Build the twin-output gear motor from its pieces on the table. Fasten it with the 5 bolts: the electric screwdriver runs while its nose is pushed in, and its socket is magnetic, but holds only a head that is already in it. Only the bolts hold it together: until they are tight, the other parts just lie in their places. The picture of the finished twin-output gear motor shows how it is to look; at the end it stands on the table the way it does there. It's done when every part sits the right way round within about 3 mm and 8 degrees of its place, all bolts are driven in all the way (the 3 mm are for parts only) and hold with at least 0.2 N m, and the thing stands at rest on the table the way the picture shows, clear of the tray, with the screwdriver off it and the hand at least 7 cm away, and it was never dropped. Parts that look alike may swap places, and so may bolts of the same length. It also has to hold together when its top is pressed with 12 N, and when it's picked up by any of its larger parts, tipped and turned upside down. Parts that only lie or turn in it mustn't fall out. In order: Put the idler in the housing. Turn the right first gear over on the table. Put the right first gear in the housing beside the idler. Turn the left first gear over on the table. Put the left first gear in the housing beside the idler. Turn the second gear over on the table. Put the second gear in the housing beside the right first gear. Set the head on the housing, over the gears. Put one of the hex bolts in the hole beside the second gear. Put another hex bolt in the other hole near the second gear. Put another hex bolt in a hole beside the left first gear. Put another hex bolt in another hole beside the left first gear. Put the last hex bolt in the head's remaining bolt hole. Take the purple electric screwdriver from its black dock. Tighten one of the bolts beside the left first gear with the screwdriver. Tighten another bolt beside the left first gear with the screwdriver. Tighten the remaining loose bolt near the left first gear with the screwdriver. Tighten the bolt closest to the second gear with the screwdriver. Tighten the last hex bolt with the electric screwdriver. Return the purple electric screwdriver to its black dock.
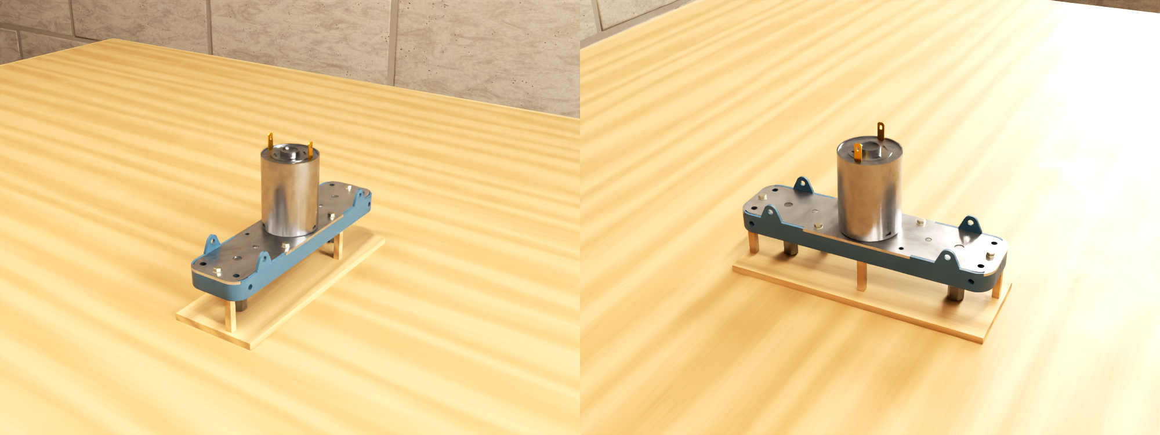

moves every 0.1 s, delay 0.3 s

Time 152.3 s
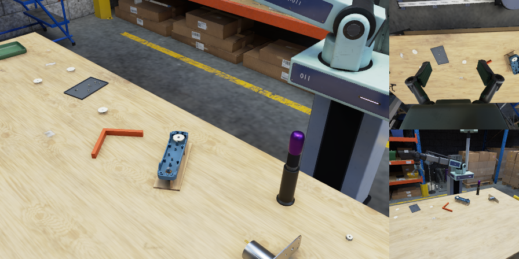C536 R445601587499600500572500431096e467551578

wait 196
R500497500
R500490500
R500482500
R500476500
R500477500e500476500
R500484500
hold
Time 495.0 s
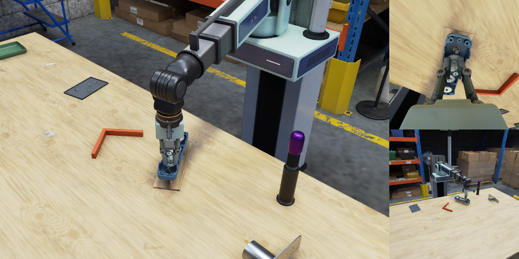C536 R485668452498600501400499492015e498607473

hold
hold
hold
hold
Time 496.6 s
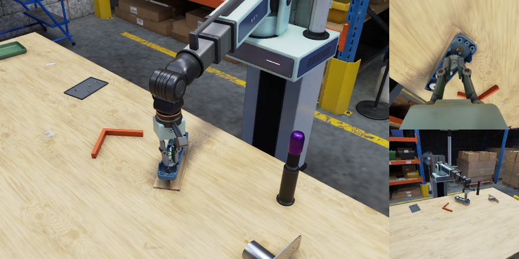C536 R485667452499600500410499456015e498607474

R500500500500478499500
R500500500500479499500
R500500500500479500500
R501500500500478500500
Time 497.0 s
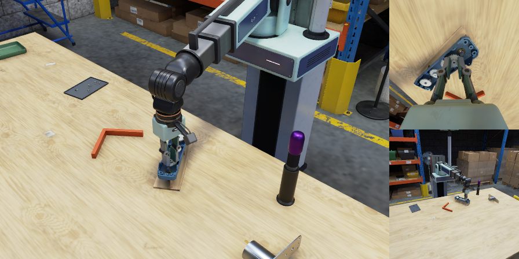C536 R485667452500600500425500434015e497607474

R501500500501478500500
R500500500501481499500
R500500500500488499500
hold
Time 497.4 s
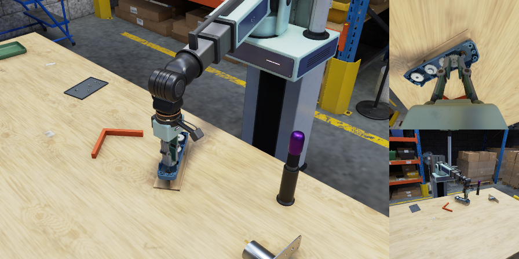C536 R485667452500600500444500417015e497607474

R500500500500498500500
hold
hold
hold
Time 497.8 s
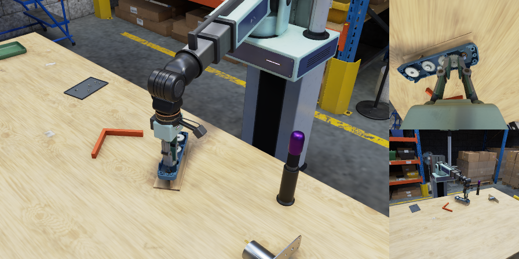C536 R485667452501600500456500410015e497607474

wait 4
R500501501497500500500
R500501501495500501500
R500502501495500501500
hold
R500502500
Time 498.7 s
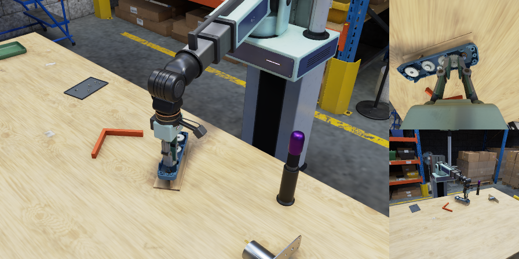C536 R485667452500600500457500410015e497607474

R500500500
hold
hold
hold
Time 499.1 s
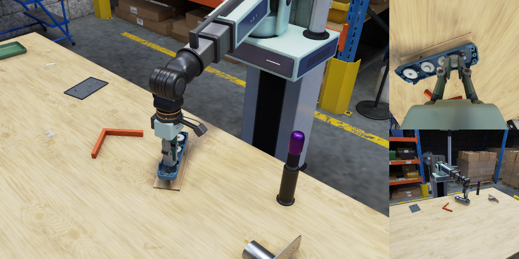C536 R485668453499600496457496410015e498607476

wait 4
R500499500501496500500
R500499500501489500500
R500500500501483500500
R500500500501479500500
R500500500501478500500
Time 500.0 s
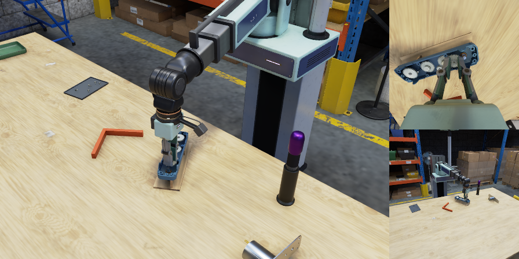C536 R485667453499600496459496409015e498607476

R500500500501478500500
R500500500501478500500
R500500500501478500500
R500500500501478501500
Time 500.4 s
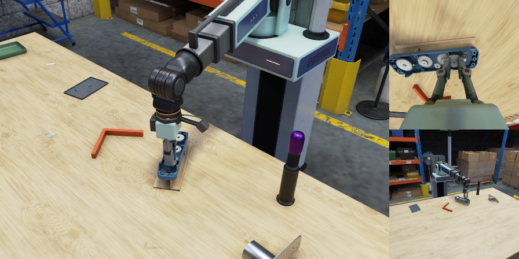C536 R485667453500600497485497401015e497607476

R500500500501478501500
R500500500501478500500
R500500500501478500500
R500500500501478500500
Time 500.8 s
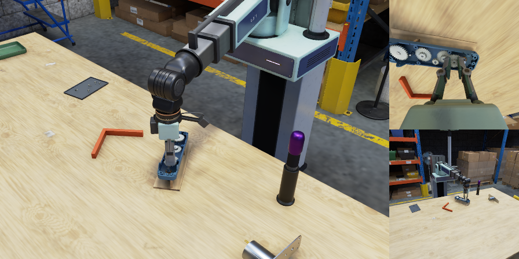C536 R485667453500600498508498400015e497607475

R500500500501478500500
R500500500501478500500
R500500500501478500500
R500500500501482501500
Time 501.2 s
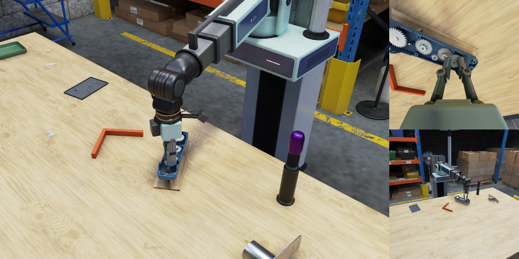C536 R485667453500600500533500406015e497607474

hold
R500500500500495500500
hold
hold
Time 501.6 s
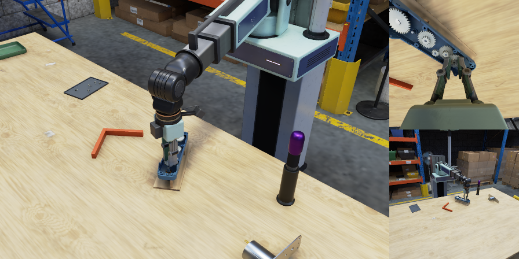C536 R485667453499600501555501417015e497607474

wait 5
R500501500499500500500
R500501500498500500500
R500502500
hold
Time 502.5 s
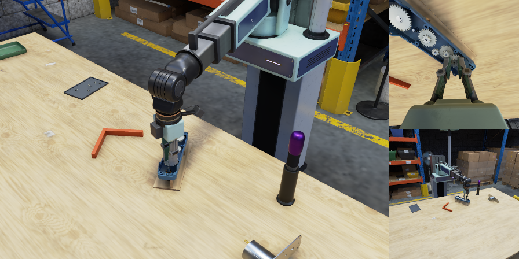C536 R485667453500600501557501418015e497607474

R500502500499500500500
hold
R500502500
hold
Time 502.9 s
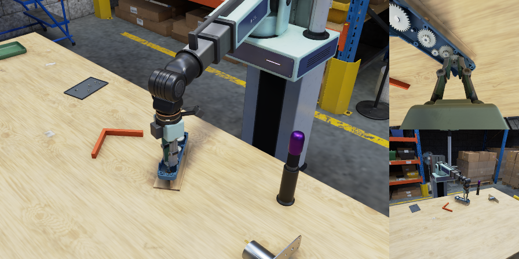C536 R485668453500600499557499418015e497608475

R500502500
R500500500
hold
hold
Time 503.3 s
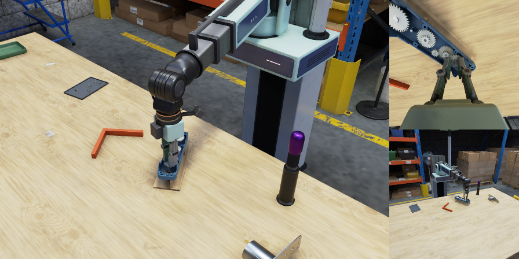C536 R485668453500600498557499418015e497608475

hold
hold
R500500500500500500515
R500500500500500500504
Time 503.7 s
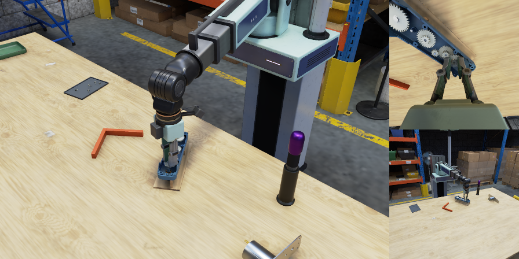C536 R485668453500600498557499418015e497608475

hold
hold
hold
hold
hold
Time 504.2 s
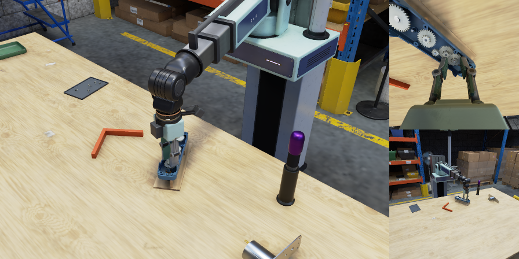C536 R485668453500600498557499418030e497607475

hold
hold
hold
hold
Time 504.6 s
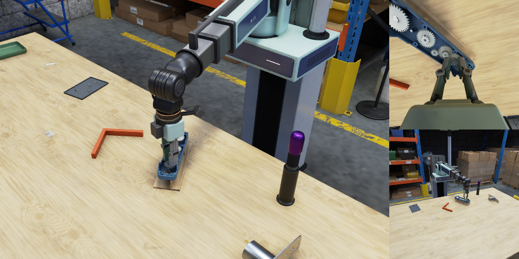C536 R485668453500600498557498418020e497608475

hold
hold
hold
hold
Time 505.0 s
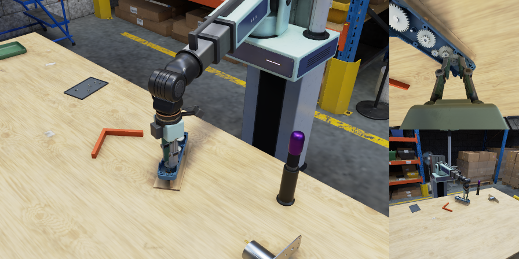C536 R485668453500600498557499418019e497608475

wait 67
R500497500
R500493500500500500503
R502488497501502499500
R505484493502505497510
R511482485504510494500
R516483477505515490509
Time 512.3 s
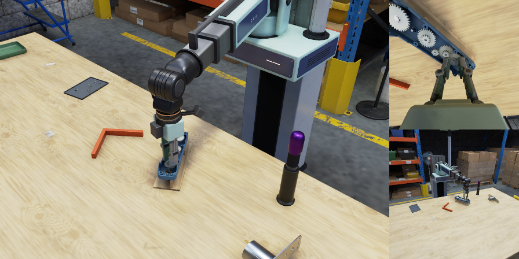C536 R485667453500600498557499418019e497607475

R522486469506520487500
R526490463507523484507
R528492461507525482500
R529494460506526480508
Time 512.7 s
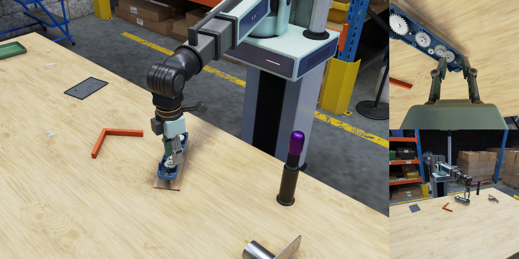C536 R489661447508600502545498411039e496602466

R529497460504527480500
R530500459502527480508
R529502458500527480500
R529502457499527479506
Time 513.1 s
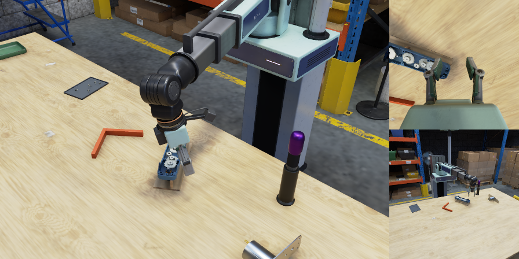C536 R497658436526596504521499402062e493602455

R528503456497527479500
R528503456496527480500
R528504455494527481500
R529506455492527481500
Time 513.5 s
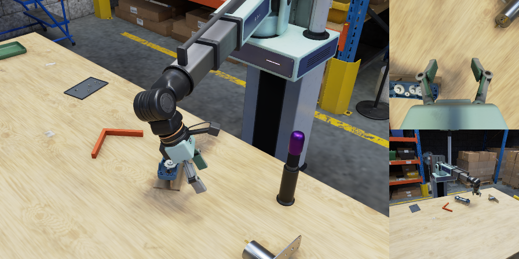C536 R507658421548588494489499401079e491606447

R529510455491527482500
R528512456489527483500
R526515459489525484505
R524516463489523486500
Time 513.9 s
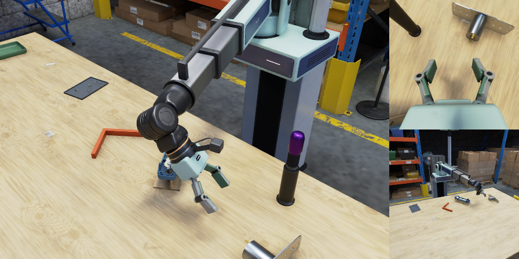C536 R516660406561574472459500409078e492614444

R520517469491519490500
R517519476493513494496
R512517484496508497500
R507514491
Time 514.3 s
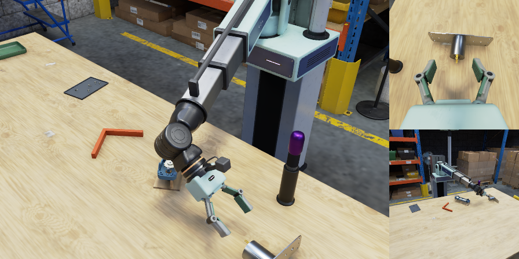C536 R526665390562555444432500426083e502629444

R504508496
hold
hold
hold
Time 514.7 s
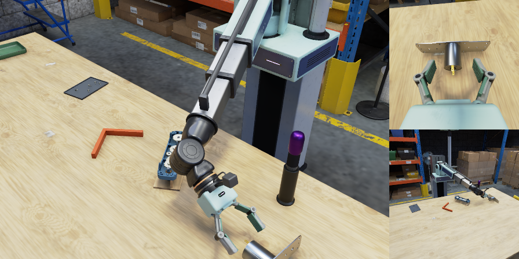C536 R530670385558550436426500433080e506634444

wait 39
R500500500500500500496
R501503498
R504506496500500500488
R508512493
R512517490499500499495
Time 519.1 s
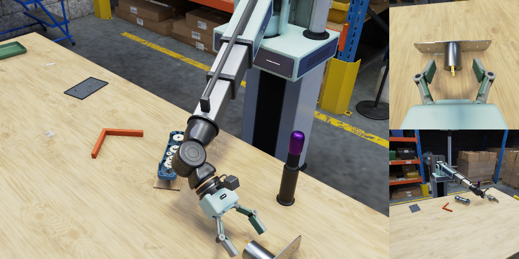C536 R531671384558550436426500433080e506635443

R513519489
R512517490
R508511494
R504505497
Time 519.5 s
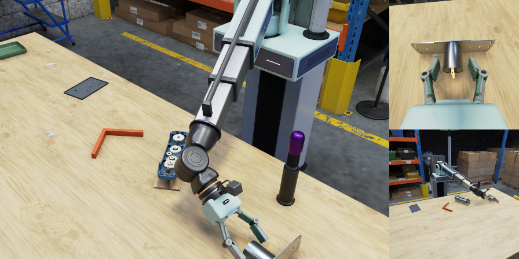C536 R533674382558550436426500433064e508638442

hold
hold
hold
hold
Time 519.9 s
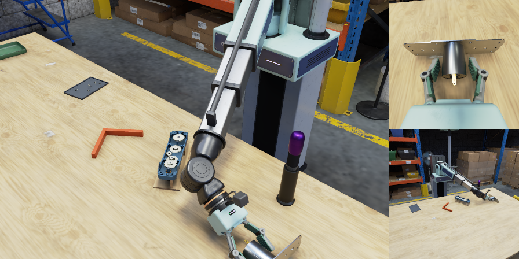C536 R536679380558549435426500433064e510642439

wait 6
R500500500500500500460
R500500500500500500460
R500500500500500500460
hold
R500501499500501501490
R500501499500501501490
R500501499500501501490
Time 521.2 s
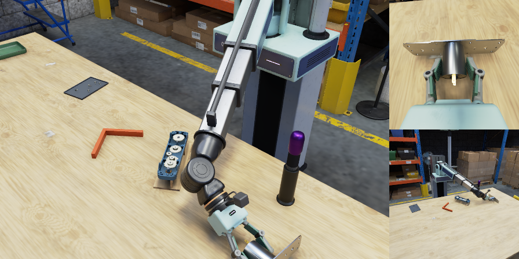C536 R536679380559549436426500433047e510642439

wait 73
R500500499
R500497499
R500492499
R498483502501500501500
R495475508503498503500
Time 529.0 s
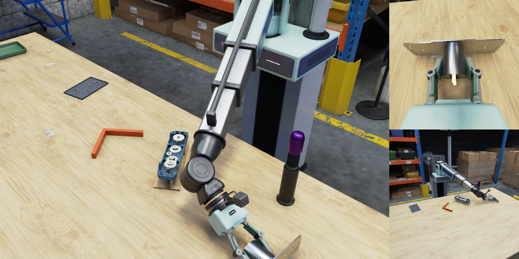C536 R536679380558550436426500433047e510642439

R490470521506496506500
R483470533510493511500
R476472544514491516500
R471474552517489520500
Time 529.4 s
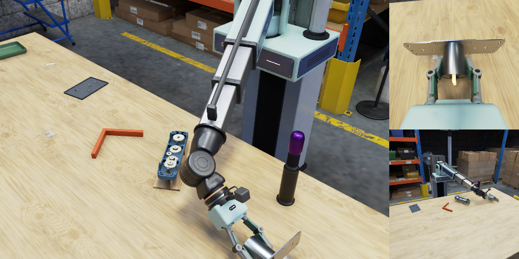C536 R535674381557553438427500432047e510638439

R467478558519488523500
R465480560519487524500
R463480561519487525500
R463480560518487526500
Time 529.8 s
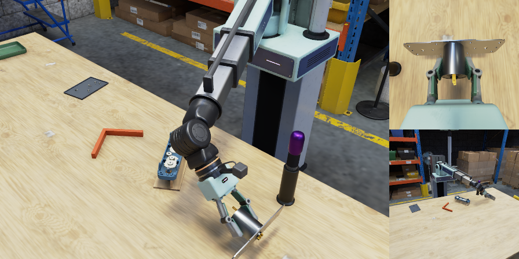C536 R527666396551574455435499424047e507621444

R463479559516487527500
R462477559515486528500
R462476560514486528500
R462476560514487529500
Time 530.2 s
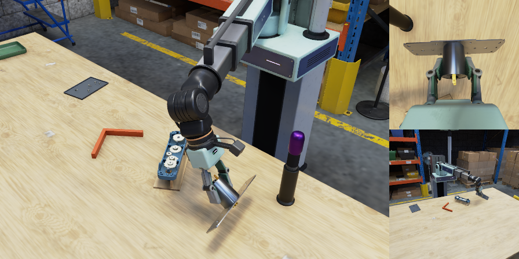C536 R515660416530593480447499415047e507606450

R463477560513487530500
R464477559511487530500
R464477558510487530500
R465478556509487529500
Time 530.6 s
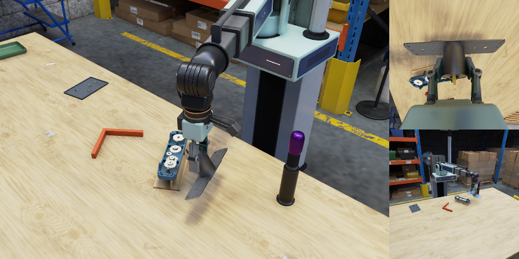C536 R502653436499600499462499408047e511596459

R470483549507489526500
R476489539505491521500
R484495525504494515500
R491499514502496509500
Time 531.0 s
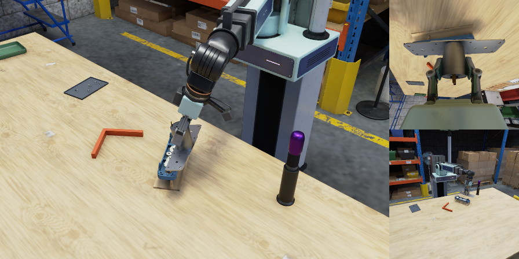C536 R491647456464593508476499403047e519593473

hold
hold
hold
hold
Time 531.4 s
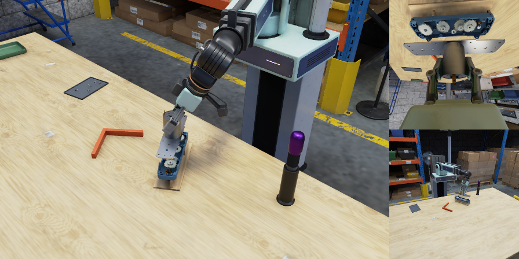C536 R485646464449586508483499402047e523596483

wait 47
R501499501501500501500
R502502502501500503500
R503508502501500505500
R505513503502500507500
R506516503502500507500
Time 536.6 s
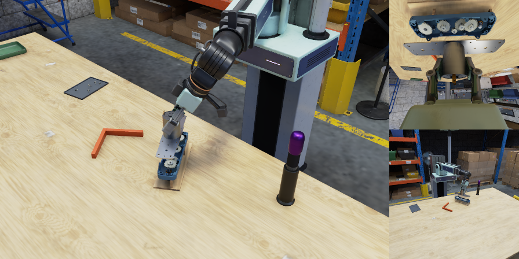C536 R485647465448585509483500401047e523597483

R506516503502500506500
R504514503501500504500
R503510502
R502505501
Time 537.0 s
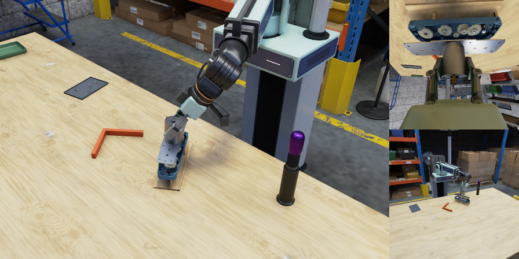C536 R486652465442581510483501401047e527602483

hold
hold
hold
hold
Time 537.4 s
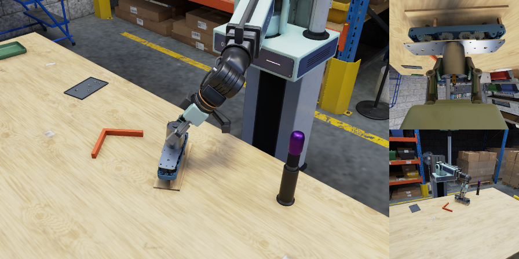C536 R487656466440579511483501401047e529607483

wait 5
R501499500
R500500500
R500502500
R500502500499500501500
R502501500
R503499500
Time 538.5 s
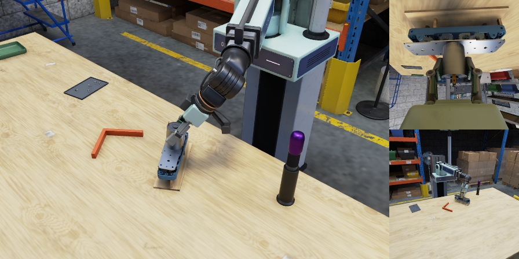C536 R487657466440579511483501401047e528608483

R503499500
R502500500
R501500500500500498500
R500500501499500496500
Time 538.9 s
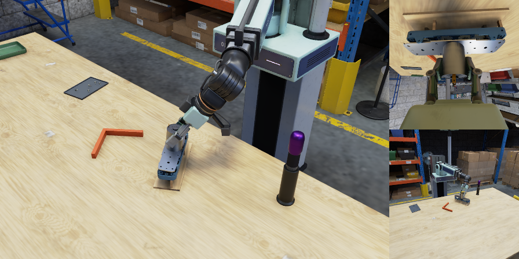C536 R487658466439579510483500401047e529609483

R499499501499500494500
R499499501499500494500
R498498500499500494500
R498498500499500494500
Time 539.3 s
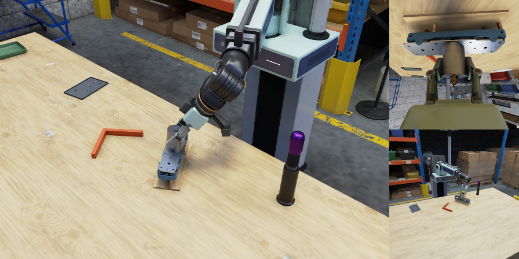C536 R487659466441580510483500401047e527609484

R499499501499500495500
R500499501
R501500501
hold
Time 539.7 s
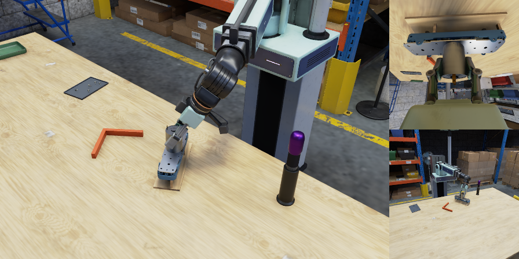C536 R486660466447584509483500401047e525607484

R500499500
R500499500
R501500500
R501500500
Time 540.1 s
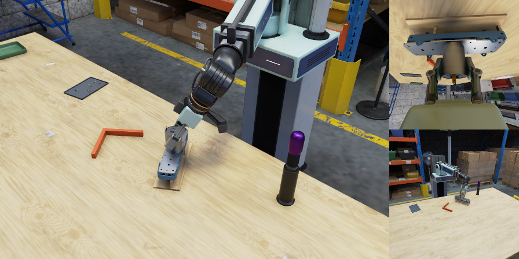C536 R486661466449586509483500401047e523607484

R501500500
R501497500500500500500
hold
hold
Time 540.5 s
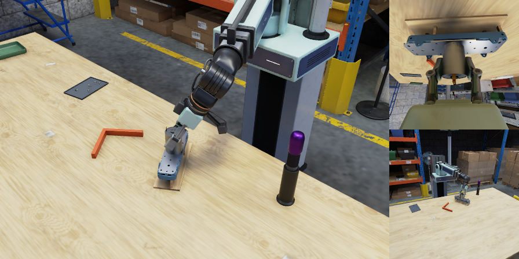C536 R486661466449585509483500401047e523608484

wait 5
R501498499
hold
R500498498
R500498498
R500498498
R500498498
hold
R501498498
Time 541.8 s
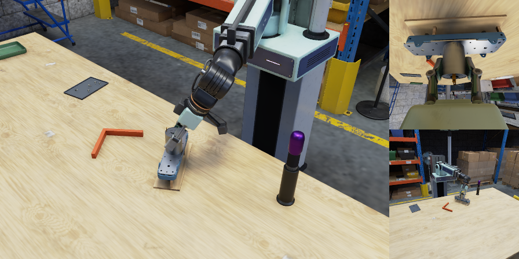C536 R486661465449586509483500401047e523608484

hold
R501498499
R500498499
hold
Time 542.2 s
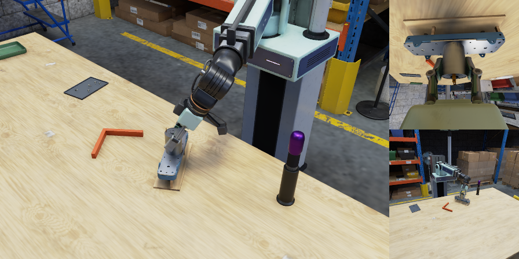C536 R486661465449586509483500401047e523608483

hold
hold
hold
hold
